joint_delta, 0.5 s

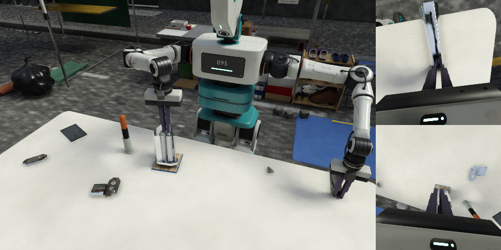R joints 101 22 -84 79 -82 102 42, 513 -104 295, 0 0 -100, 26 -96 0, 8. L joints 58 91 -89 88 -88 59 -2, 319 587 12, 1 0 -100, -2 100 0, 13. Torso joints 366. Base. Camera 1219 309 887, -74 -34 -58, -40 92 -2

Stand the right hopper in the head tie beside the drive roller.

R500500500501500500501501 L491536499532509492497500 B500500500
